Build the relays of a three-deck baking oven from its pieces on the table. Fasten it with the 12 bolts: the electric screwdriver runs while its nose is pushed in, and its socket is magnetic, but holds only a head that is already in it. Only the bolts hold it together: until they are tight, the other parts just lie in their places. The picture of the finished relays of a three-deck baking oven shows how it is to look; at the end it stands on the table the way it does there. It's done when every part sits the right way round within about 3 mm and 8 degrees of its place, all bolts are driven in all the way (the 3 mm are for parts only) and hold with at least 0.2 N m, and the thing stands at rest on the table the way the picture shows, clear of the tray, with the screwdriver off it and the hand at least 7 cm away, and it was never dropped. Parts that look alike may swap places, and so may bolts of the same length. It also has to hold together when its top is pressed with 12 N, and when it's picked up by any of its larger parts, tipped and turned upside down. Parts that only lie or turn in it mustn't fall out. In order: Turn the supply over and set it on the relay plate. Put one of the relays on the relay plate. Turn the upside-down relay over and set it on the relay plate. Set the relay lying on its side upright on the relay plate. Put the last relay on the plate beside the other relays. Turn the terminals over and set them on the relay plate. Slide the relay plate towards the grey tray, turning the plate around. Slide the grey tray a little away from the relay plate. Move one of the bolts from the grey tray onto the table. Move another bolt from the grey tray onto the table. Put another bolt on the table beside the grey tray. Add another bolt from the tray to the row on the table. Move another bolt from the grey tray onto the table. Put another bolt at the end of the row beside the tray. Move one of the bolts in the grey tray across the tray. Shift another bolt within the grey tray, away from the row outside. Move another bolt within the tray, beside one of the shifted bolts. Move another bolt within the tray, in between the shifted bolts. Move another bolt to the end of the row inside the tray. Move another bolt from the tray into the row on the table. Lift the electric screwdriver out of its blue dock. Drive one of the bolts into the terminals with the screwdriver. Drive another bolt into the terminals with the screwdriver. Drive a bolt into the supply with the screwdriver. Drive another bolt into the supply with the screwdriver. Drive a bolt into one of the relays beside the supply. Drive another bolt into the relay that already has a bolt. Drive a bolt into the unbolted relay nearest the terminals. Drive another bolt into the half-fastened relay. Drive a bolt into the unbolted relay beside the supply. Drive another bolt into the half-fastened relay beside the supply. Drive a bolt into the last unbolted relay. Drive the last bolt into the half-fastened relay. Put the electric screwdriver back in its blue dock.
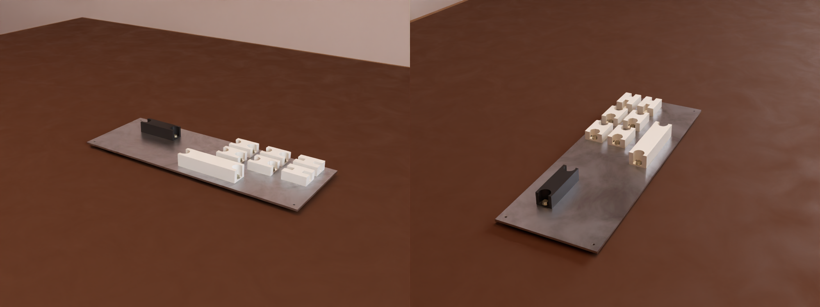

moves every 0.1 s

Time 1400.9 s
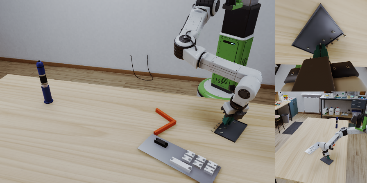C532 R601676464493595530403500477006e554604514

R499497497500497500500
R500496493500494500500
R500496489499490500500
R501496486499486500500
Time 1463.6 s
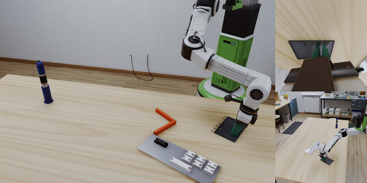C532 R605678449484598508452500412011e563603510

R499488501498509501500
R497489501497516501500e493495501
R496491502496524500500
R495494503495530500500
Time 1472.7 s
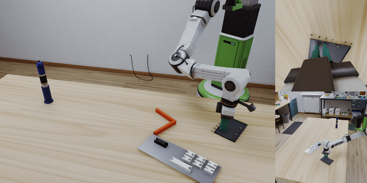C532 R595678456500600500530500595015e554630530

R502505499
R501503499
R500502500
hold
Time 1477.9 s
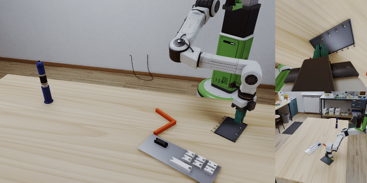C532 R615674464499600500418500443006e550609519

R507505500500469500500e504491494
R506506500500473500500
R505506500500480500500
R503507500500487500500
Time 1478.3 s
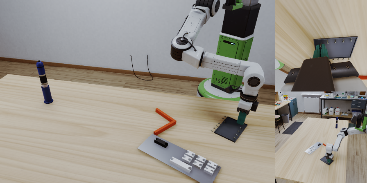C532 R618677464499600500447500415006e551607517

R502506500500493500500
R501506500
R500504500
R500502500
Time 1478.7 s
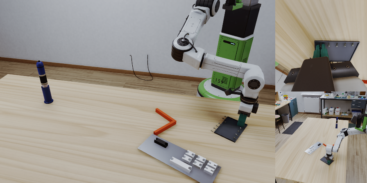C532 R618679464499600500452500412006e552608517

hold
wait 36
R500500500500500500505
hold
hold
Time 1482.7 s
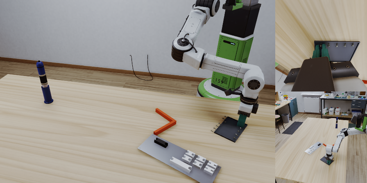C532 R618680464499600500452500412011e552608517

hold
R500499501
R500497501
R499494500500499500500
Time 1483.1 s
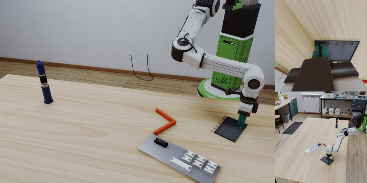C532 R618679464499600500452500412011e552608517

R499491500500498500500
R496489501500494500509
R492488502500488500500
R487489503500480500500e486486502
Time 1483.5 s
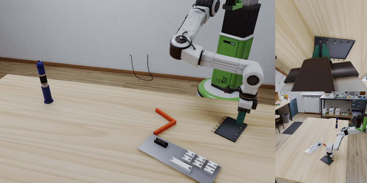C532 R616674465499600500464500407011e550605517

R482492504500473500500
R478496505500469500500
R477501505501467499500
R479504504501469499500e484491508
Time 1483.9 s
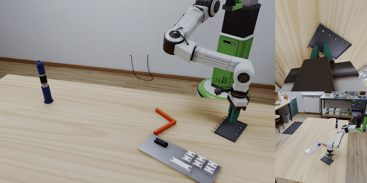C532 R607674467500600500508500400020e542600520

R482505503500474500500
R487504503500481500500
R492504502500488500500
R496502501500494500500
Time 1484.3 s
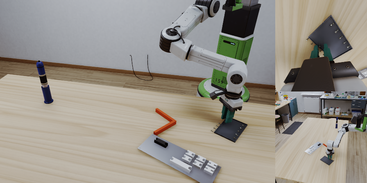C532 R602676468500600500533500405020e538598523

R499501500
hold
hold
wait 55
R500502501
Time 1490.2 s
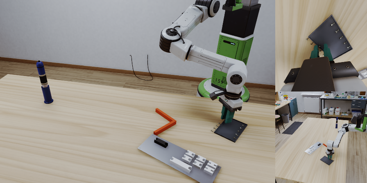C532 R602676468500600500533500406020e538598523

R500504501
R500506501
R500507500
R500506500
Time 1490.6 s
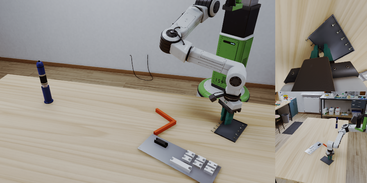C532 R602679468500600500533500406020e539600523

R501503499
R502501497
R502500495
R502499494
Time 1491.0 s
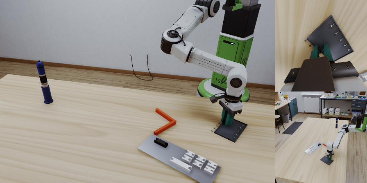C532 R602679466500600500533500406020e540600522

R502499494
R502499494
R502499495
R502499495
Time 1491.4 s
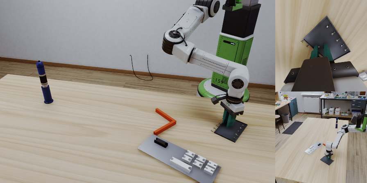C532 R603679464500600500533500406020e542600521

R502497495
R502493497e501493497
R502489500
R505487502
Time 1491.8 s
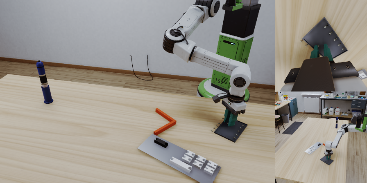C532 R604676463500600500533500406020e542598520

R509486503
R510488503
R509492503
hold
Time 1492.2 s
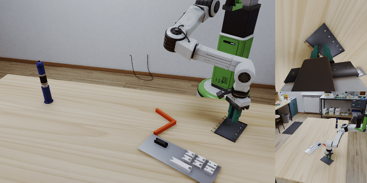C532 R608671464500600500533500406020e543596518

hold
hold
R500499500
hold
hold
R500500500
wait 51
R500499500
R500497500
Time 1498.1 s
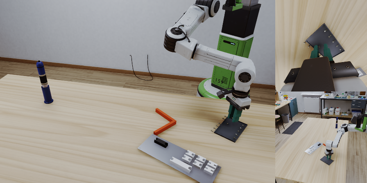C532 R608671464500600500533500406020e543596518

R500495500499497500495
R499494501498492500500
R497495502498486501500
R496497504497479501505e494491502
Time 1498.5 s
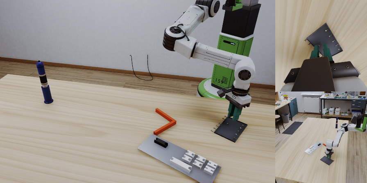C532 R607669464500600498543498410015e542595519

R496500504496473501500
R496503504496469501500
R496505503496467502500
R496506502495466503500e494492502
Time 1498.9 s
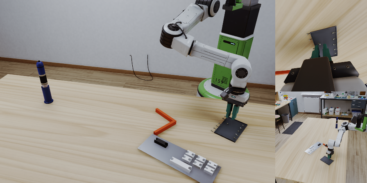C532 R606670466500600492578495437015e539592521

R497507501495466504500
R498507501495467504500
R498507501496470504500
R499507502497476503500
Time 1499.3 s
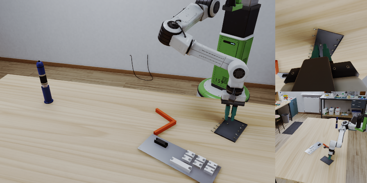C532 R604674466499599485598498480015e537589521

R500505501498483502500
R499503501498490501500
R499502500499495501500
R500501500
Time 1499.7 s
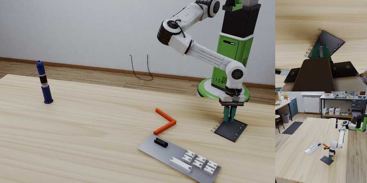C532 R604675467500598483600500498015e536589521

hold
hold
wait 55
R500500498
R499501496
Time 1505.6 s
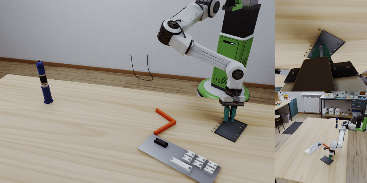C532 R604676466500598483600500498015e537589521

R500503494
R500505493
R500507494
R500507497e504501498
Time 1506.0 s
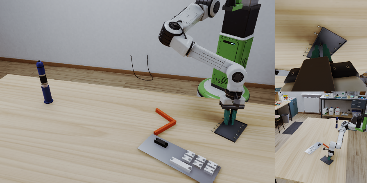C532 R604678464500598483600500498015e538590520

R501506499
hold
R500502501
R500500501500500500491
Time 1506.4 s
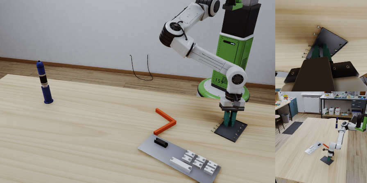C532 R604679464500598483600500498015e539591520

hold
hold
hold
hold
hold
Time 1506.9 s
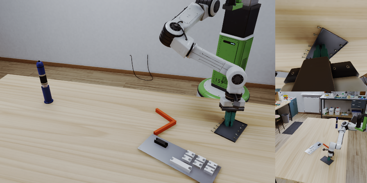C532 R604679464500599483600500498006e539591520

hold
R500498500
R500495500500500500497
R500493500
R500493500
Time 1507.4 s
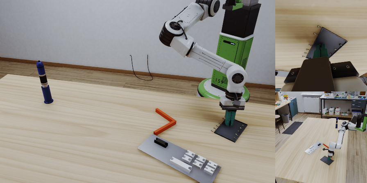C532 R604678464500599483600500498006e539590520

R500495500500500500506
R500497500
hold
hold
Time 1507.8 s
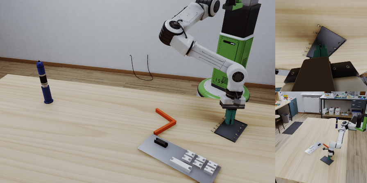C532 R604677464500599483600500498006e538589520

hold
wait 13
R499499500500502500500
R499498500500506500500
R498497501501512499500
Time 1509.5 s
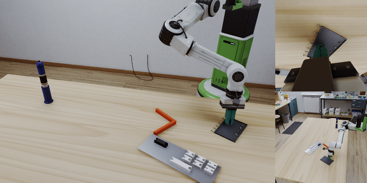C532 R604676464499599483600500494006e538589520

R497497502502519498500
R495498503503526498500
R495498504503531497500e500507502
R495498505503534498500
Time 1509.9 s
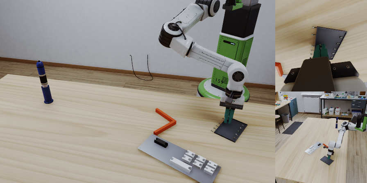C532 R602675465497599487592497460006e538592521

R494498505503535498500
R494499506503535499500
R494499506503536500500e500508501
R496499506503536500500
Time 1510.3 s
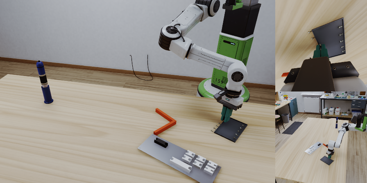C532 R600675467494600494559498419006e538596522

R496499507502535501500
R496500507502535501500
R497502507502535502500e503509502
R496502506502536502500
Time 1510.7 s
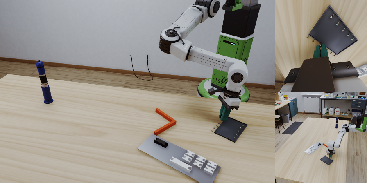C532 R598675470491600501511502401006e538600523

R497502506501536503500
R497502506501535504500e503509501
R498502506500534504500
R499502505500531504500
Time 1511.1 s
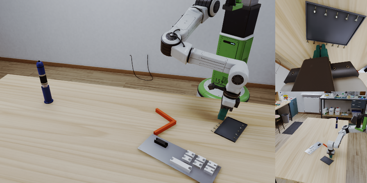C532 R597676472488599507461502408006e540604524

R499504504501527504500
R499506503501520503500e504505500
R499506502500513502500
R500506501499507501500
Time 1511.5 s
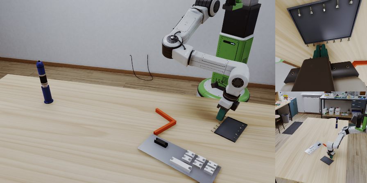C532 R596678474487598512434500424006e541607524

R500506501
R500504501500500500500
hold
hold
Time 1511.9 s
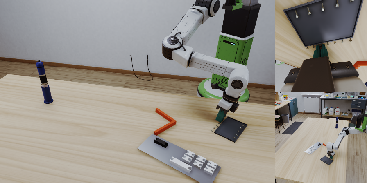C532 R597680474487598512433500426006e542608524

R500500500
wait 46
R500500500500500500514
R500500500500500500505
hold
hold
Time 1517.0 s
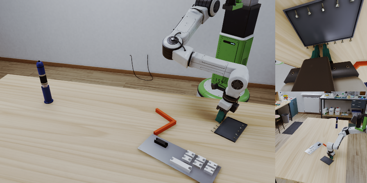C532 R597680474487598512433500426011e542608524

hold
R500498500
R500496500
R500491500
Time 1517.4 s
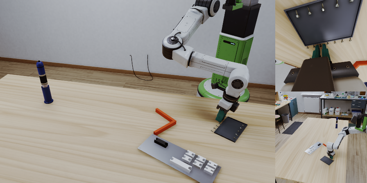C532 R597679474487598512433500426011e542608524

R500486500
R500478500
R499472500
R500471500e495484496
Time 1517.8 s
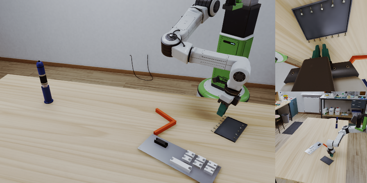C532 R596669474487598512433500426011e540605524

R500474500
R501481500
R501487500
R501493501
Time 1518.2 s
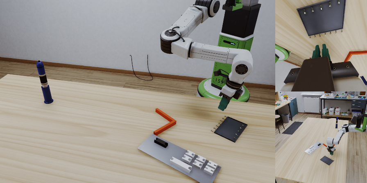C532 R597662474487598512433500426011e539600523

hold
hold
hold
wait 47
B503499500
